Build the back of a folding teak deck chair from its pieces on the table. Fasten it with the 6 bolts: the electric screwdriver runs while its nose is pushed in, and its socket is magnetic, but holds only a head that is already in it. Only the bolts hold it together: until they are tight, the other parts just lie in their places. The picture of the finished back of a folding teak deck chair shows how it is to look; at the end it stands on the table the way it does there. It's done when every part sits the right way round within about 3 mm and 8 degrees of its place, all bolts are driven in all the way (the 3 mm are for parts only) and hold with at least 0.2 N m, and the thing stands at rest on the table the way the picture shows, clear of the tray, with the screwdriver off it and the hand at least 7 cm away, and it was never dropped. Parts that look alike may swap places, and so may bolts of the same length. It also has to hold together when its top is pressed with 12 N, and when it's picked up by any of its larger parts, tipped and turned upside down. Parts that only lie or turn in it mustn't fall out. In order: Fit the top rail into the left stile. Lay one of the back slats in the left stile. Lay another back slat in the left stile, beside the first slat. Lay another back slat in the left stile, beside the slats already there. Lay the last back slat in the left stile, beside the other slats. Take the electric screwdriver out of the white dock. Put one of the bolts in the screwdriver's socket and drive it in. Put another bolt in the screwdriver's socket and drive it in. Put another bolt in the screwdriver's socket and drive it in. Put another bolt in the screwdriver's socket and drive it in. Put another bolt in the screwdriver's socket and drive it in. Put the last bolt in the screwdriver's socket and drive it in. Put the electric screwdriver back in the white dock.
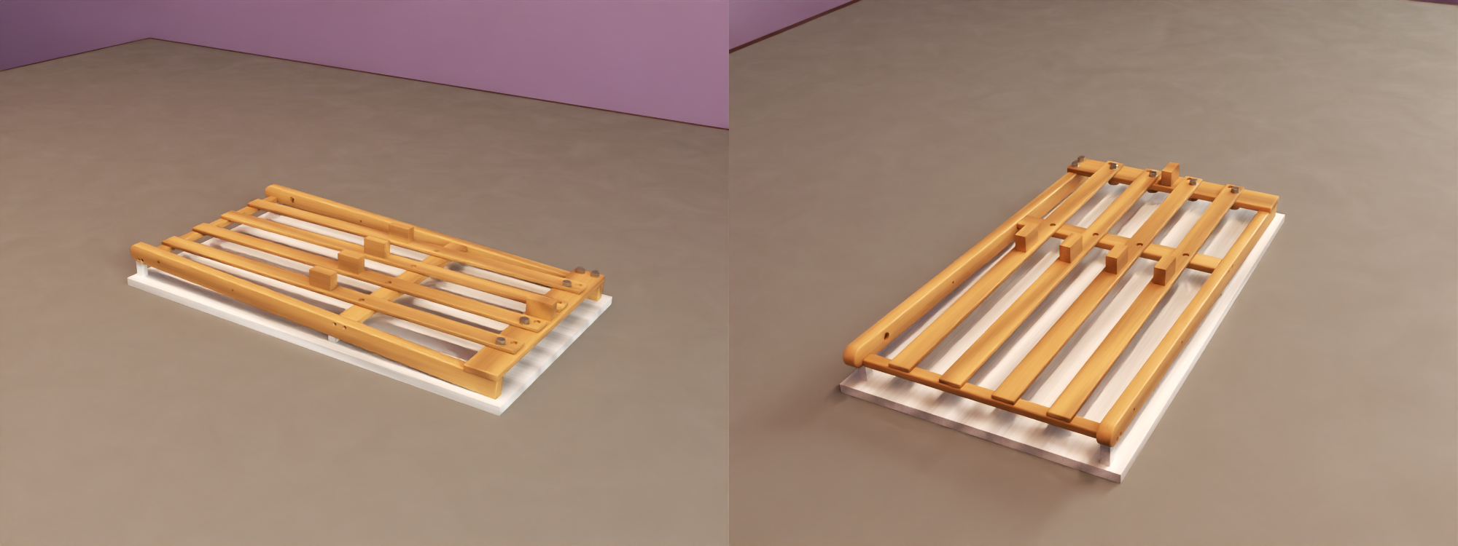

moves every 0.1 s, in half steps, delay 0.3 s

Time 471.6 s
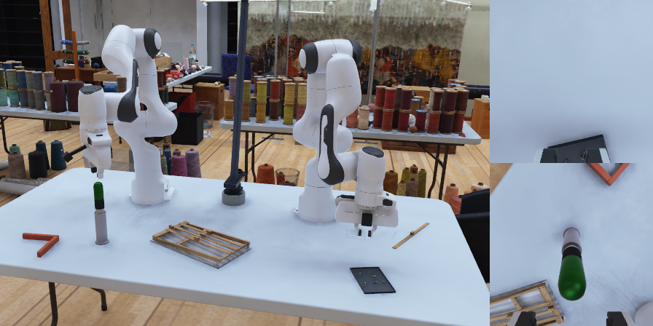C517 R379638658500600499446501584056e393536765 L606681636499600499597501477022e577540699

L588500560500524500500
L579498570499524498500
L574498579499524498500
L571498582500524500500
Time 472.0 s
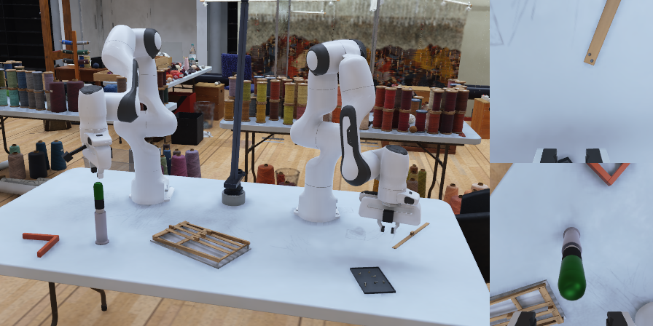C517 R379638658500600499446501584056e393536765 L627681645499600500591501459022e582540698

L570500584502522499500
L567502583501518497500
L564508580499512498500
L560512577500508500500
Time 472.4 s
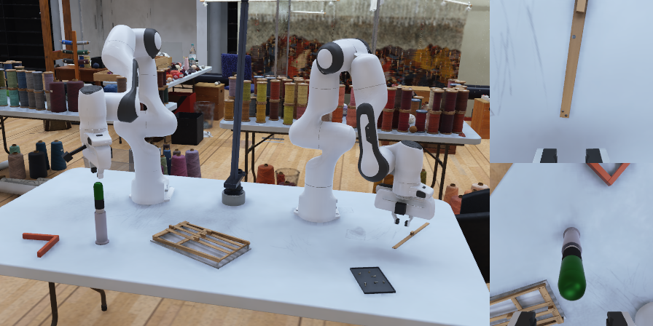C517 R379638658500600499446501584056e393536765 L643680660499600500582501443022e589539704

L548518563
L530528538
L510530515
L501520504
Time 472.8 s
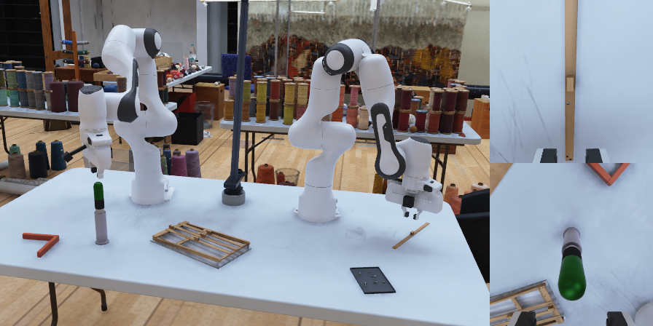C517 R379638658500600499446501584056e393536765 L657681678499600499575500434022e594540704

hold
L500500500
hold
hold
